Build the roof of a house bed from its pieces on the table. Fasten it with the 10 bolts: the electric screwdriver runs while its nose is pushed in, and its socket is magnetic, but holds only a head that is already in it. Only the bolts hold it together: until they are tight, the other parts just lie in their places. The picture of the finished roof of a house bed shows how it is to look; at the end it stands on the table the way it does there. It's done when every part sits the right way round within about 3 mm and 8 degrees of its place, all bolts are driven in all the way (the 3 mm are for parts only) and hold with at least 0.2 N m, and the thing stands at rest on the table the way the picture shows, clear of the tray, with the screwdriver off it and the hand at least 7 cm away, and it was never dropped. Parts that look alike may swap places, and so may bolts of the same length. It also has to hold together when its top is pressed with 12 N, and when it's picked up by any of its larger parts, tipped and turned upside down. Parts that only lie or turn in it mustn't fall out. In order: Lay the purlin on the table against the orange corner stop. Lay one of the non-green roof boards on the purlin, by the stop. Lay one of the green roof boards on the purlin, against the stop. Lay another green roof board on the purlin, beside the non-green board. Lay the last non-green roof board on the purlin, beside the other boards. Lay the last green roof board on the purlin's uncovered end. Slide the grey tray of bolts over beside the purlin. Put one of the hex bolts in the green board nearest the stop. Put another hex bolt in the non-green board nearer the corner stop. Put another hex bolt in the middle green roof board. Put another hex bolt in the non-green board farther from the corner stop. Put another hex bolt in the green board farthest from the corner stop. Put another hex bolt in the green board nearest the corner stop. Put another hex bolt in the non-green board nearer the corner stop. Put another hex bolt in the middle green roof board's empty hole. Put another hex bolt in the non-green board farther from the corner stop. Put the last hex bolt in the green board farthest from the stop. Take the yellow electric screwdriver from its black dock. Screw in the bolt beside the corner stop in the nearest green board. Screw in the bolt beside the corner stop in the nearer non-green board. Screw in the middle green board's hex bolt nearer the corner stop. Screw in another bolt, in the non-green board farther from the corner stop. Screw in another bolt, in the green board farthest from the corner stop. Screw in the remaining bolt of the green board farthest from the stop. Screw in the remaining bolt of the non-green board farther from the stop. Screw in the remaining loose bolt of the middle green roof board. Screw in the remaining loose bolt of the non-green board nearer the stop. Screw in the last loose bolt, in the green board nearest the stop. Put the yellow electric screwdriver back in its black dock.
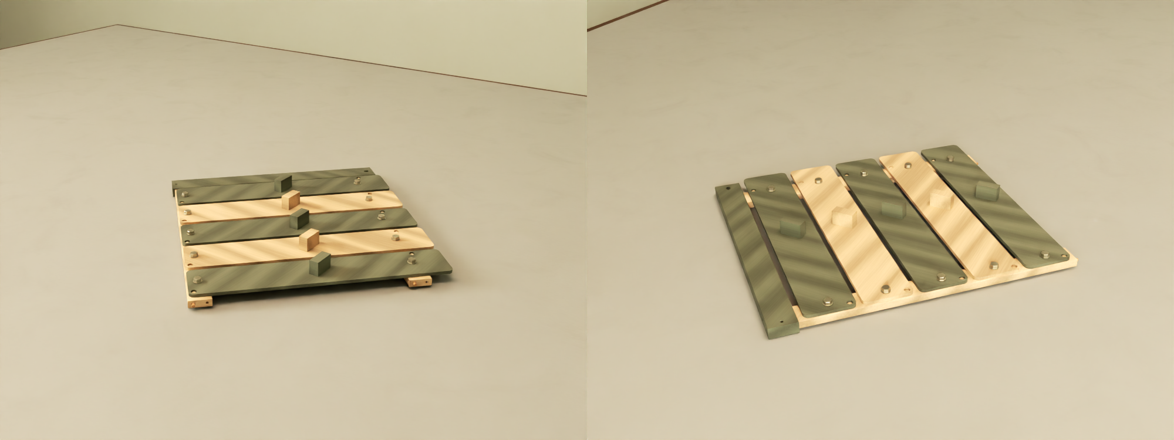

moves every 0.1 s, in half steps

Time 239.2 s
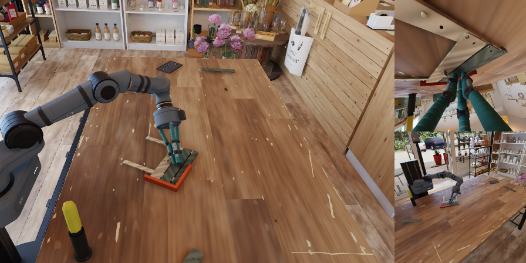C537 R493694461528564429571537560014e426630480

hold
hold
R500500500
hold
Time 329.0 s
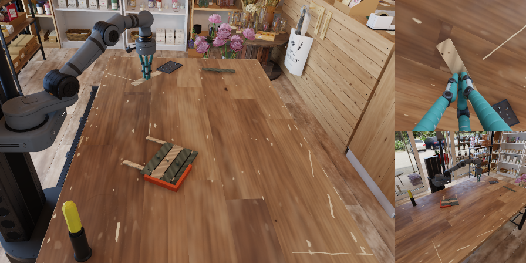C537 R444685615501600501407500536010e410613566

R508456441498498501500
R511476416498496501500
R513490404499496503500
R515494398499496503500
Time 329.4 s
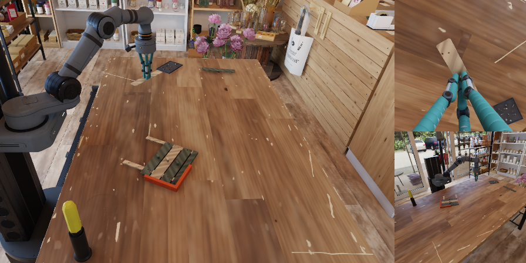C537 R447678598500600501406500534010e410600552

R515500398498494501500
R515502398498494501500
R515502398498496501500
R514500401498496501500
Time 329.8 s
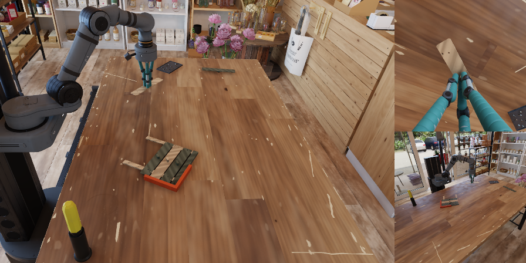C537 R450679575501600501405500530010e410591534

R512500402498496501500
R511502400498496501500
R514500397499496503500
R518498396498496501500
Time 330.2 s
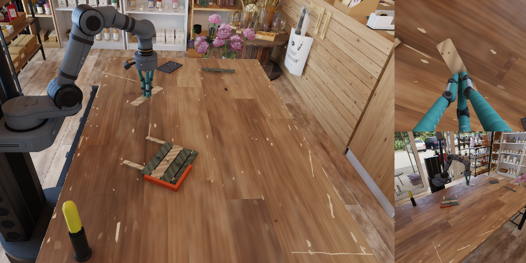C537 R453679553500600501404500527010e409586519

R516498400498496501500
R511500403498496501500
R511500400498494501500
R513500399
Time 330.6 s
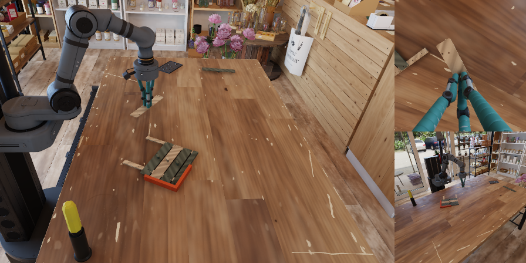C537 R457678531500600501403500523010e408583505

R515500398498496501500
R513500399500496500500
R510500398500496500500
R510498398498496501500
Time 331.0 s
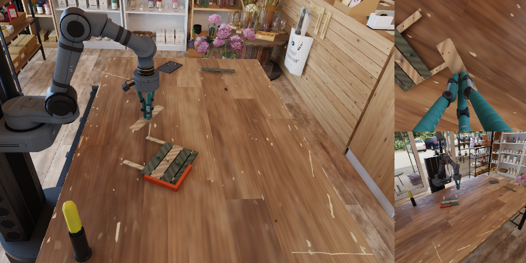C537 R459678508500600501402500520010e407582493

R513496399498496501500
R518496399498494501500
R515498403
R511504407499496498500
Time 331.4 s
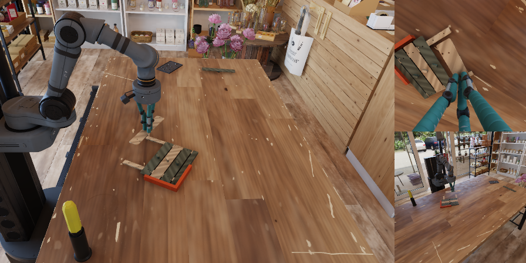C537 R463678486499600500401499516010e408583482

R509520424499496498500
R509534445
R508542464
R503542480499498498500
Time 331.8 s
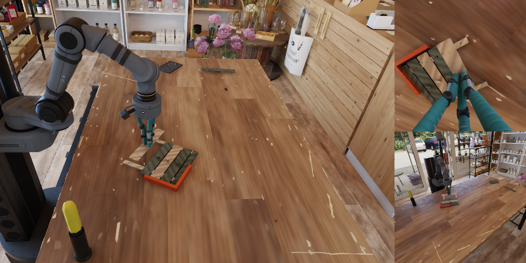C537 R464685472499600500401499514010e412585475

R502538492
R504530498
R503522501
R500514500
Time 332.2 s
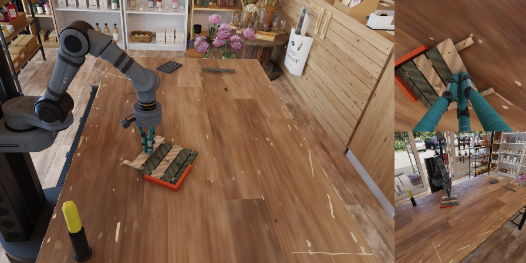C537 R465692471500600500401500513010e415586474

R500510500
R500508500
hold
hold
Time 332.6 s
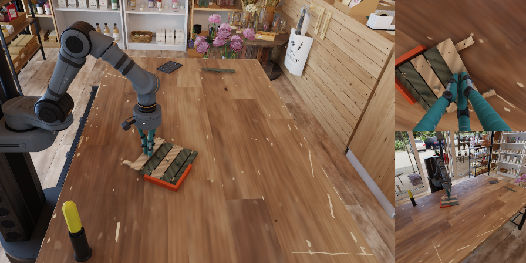C537 R465693471500600500401500514010e416587474

R500500500
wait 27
R500502500
R499504498501500502500
R498506496
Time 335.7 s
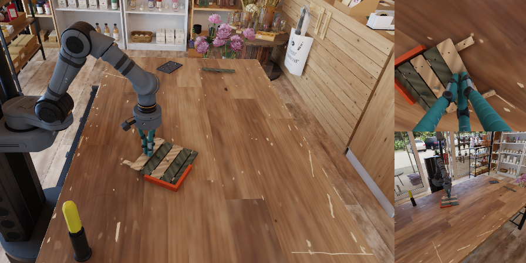C537 R465694471499600500401499513010e416587474

R501506497
hold
R500504500
hold
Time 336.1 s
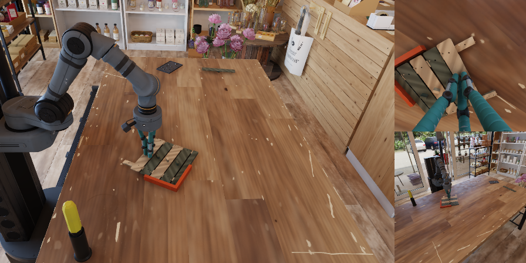C537 R465695471499600500401499513010e417588474

R500502500
R500502500
hold
R500504500
R500504500
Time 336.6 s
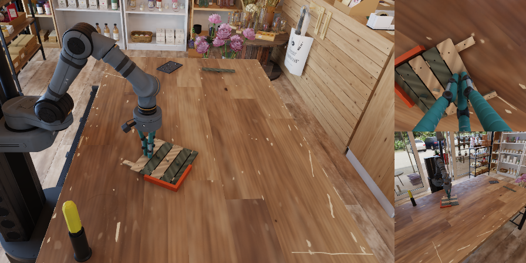C537 R465695471499600500401499514010e417588474

R500500500
hold
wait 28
R500500500500500500514
R500500500500502500508
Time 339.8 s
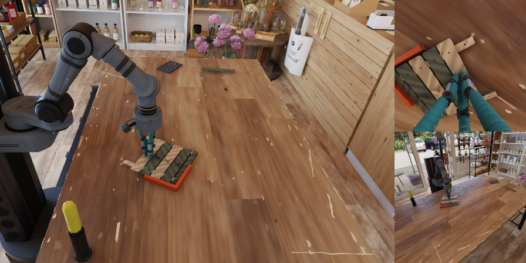C537 R465695471499600501401499513010e417588474

hold
hold
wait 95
R501498502
R501486502
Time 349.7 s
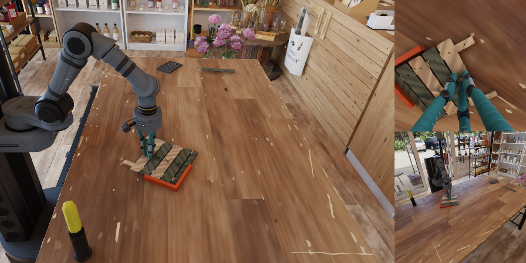C537 R465695471499600501401499514018e417588474

R500472500500498500500
R502456504499498498500
R505444509499500498504
R522454531501498493500
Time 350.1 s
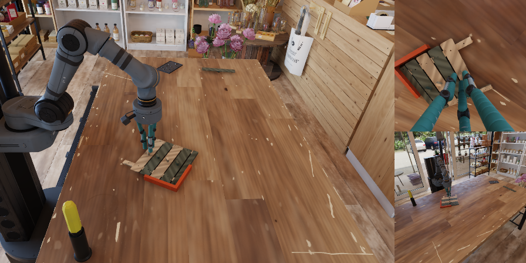C537 R465686472500600500401500514018e413585475

R544476556502496487500
R560490572500494484500
R567494580499494482500
R564498579501494481500
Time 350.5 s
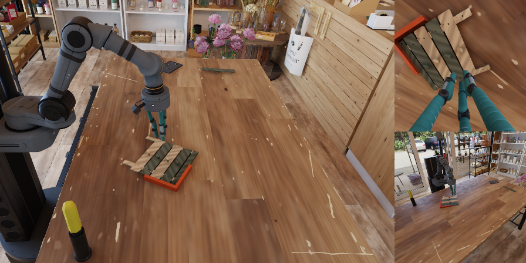C537 R477682486512599501401512510022e415586482

R562502575503494480500
R565498574502494478500
R570494573500494479500
R569496576500494479500
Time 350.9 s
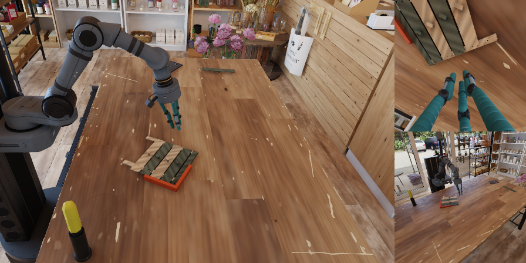C537 R492682503526597502403525505022e419588491

R564500579500494479500
R564502579499494478500
R566502578499496478500
R567502577500496479500
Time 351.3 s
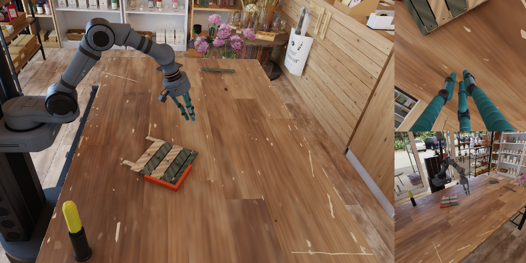C537 R506682521539592503408539501022e425592502

R568500574500494479500
R569500576499494478500
R568502579499494478500
R568502579499496478500
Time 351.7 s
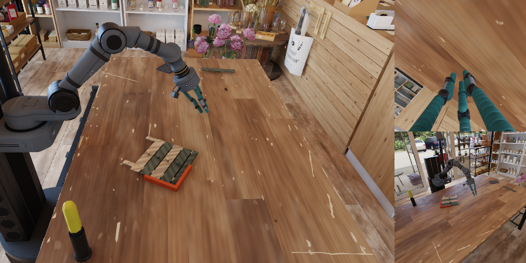C537 R521682538552585504415552497022e431599513

R567498577499496478500
R564496570498496480500
R561498562498496480500
R547504545499496485500
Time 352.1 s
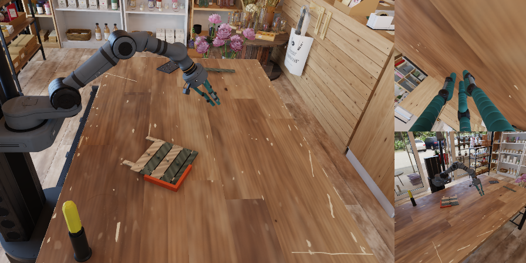C537 R535682554563577505423563494022e437610525

R526508527500498491500
R513504511
hold
hold
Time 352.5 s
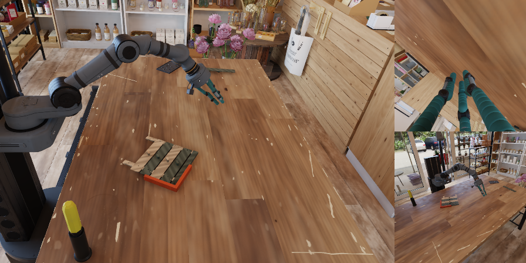C537 R538683558566575506425566493022e438614528

R501500497499500498500
hold
hold
R500500500
hold
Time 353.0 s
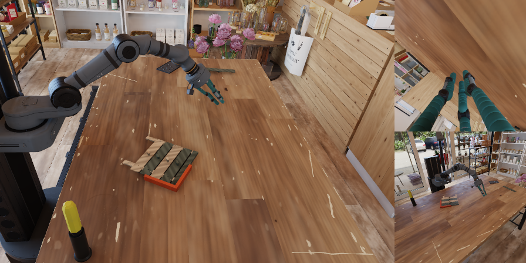C537 R538683558567574505426567493022e438613528

B500504500
B500511500
B500520500
B499528500
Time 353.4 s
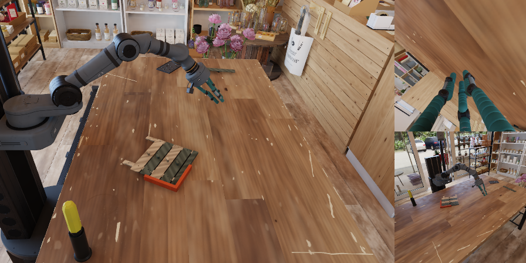C537 R538683562567574506426567493022e438613532

B499536499
B500542499
B500548499
B500554499
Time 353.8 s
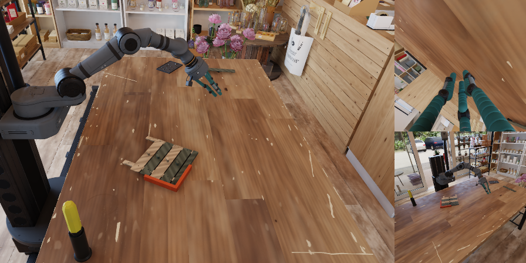C537 R536683580566574505426567493022e436613550

B499558499
B499562499
B499565499
B499568499
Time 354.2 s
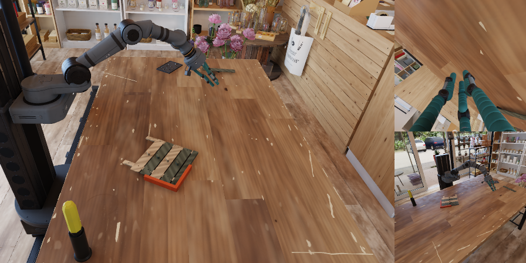C537 R534683606567574505426567494022e434613577

B499569499
B499568499
B499568499
B498566499
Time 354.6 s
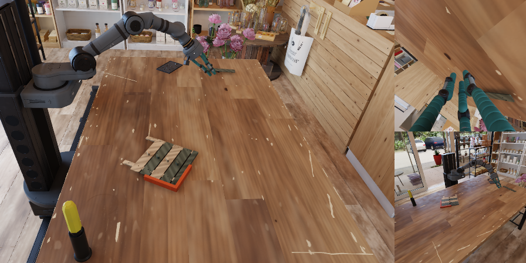C537 R532683637567574505426567494022e432613608

B499563499
B499560499
B499556499
B499551499
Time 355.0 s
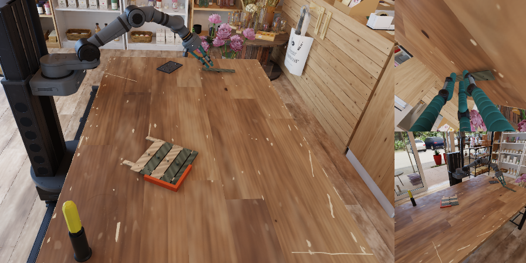C537 R530683663567574504426567494022e430613634

B499544499
B499538500
B499531500
B500523500
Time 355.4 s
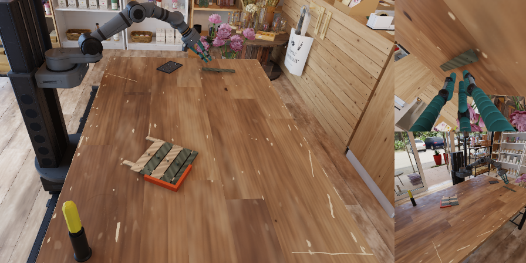C537 R528683680567574504426567494022e428613651

B500515499
B500507500
hold
hold
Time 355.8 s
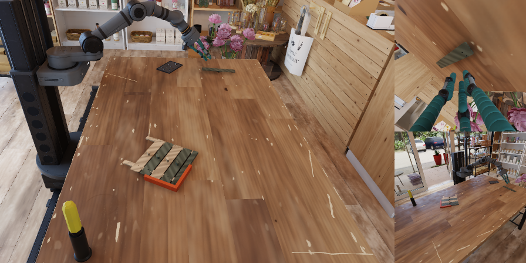C537 R528683684567574504426567494022e428613656

hold
hold
hold
hold
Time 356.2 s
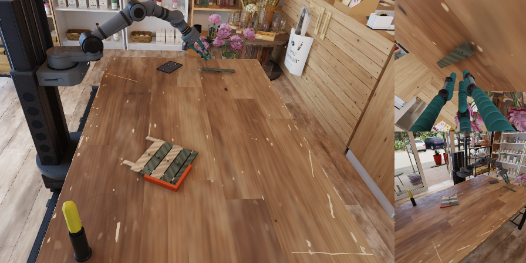C537 R528683684567574504426567494022e428613655

hold
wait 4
R500506500
R497516499
R495528498500498500500
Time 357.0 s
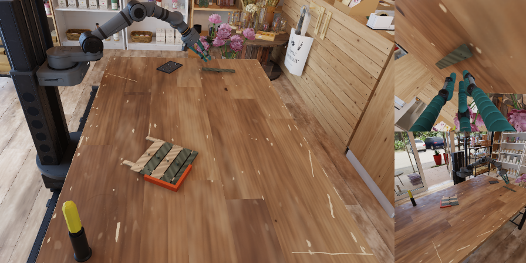C537 R528686684567574505426567494022e428614656

R496536500
R497534499502498499500
R498526501
R499514498
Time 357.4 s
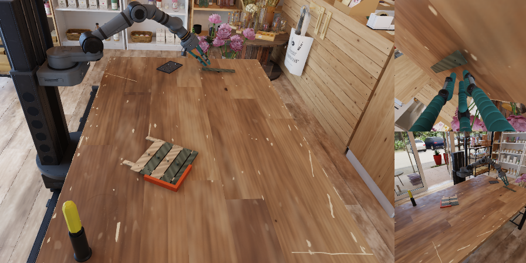C537 R527692684567574506426567494022e429615655

hold
R500500500
hold
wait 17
R500502496
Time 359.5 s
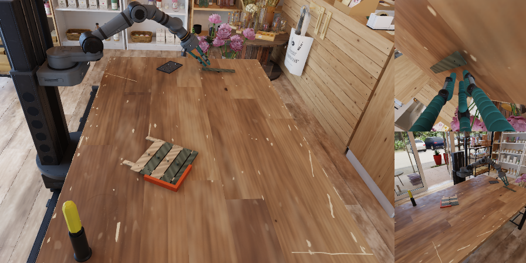C537 R527692684567574506426567494022e429615655

R499506489
R498508483
R496506480
R496504477
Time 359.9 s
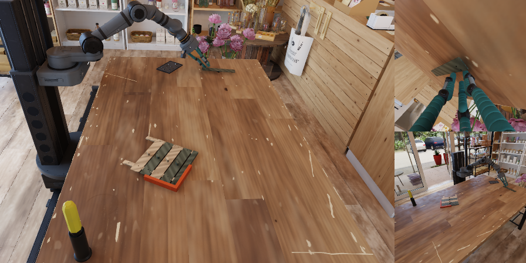C537 R526694680567574506426567493022e429614654

R500502475
R502500474
R500500475
R501500477
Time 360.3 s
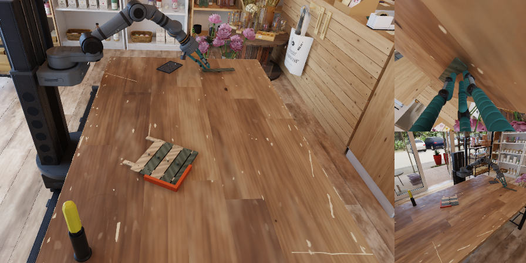C537 R527694674567574506426567494022e429612650

R504500477
R504500477
R505500477
R509500475
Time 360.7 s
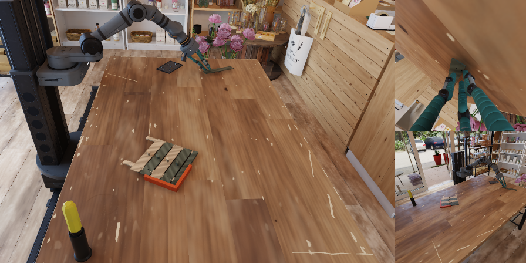C537 R528694669567574506426567493022e430612647

R512500475
R514500479
R514500481
R514502481
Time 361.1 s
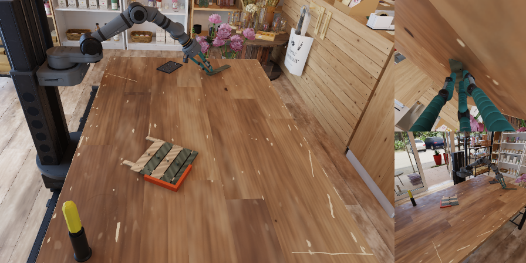C537 R531694664567574506426567494022e431613643

R516502484
R516500484
R516500484500498500500
R518498483
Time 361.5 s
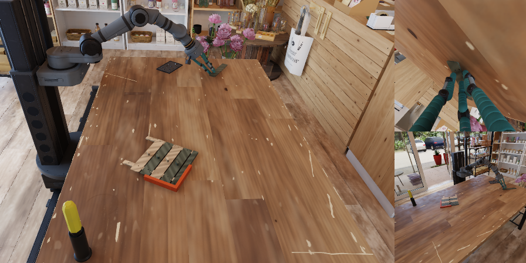C537 R534694661567574506426567493022e433615640

R521498484500500500500
R521500488
R520500491
R520500491
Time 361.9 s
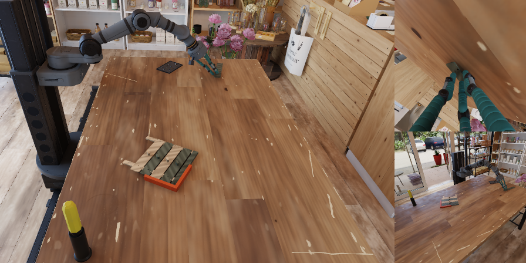C537 R539694658566575506426567493022e436619638

R519500494
R518500495
R515498499
R511500499
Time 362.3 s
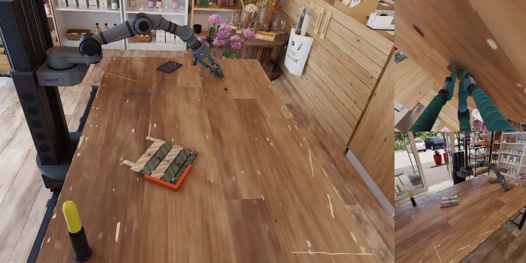C537 R542694657566575506426567493022e438624638

hold
hold
hold
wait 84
R498498501
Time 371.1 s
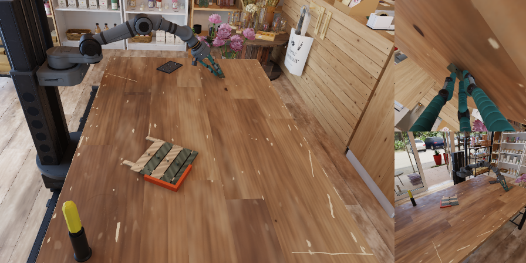C537 R543694657567574506426567493022e438625638

R490494499
R483484498
R485466501
R488456516500498500500
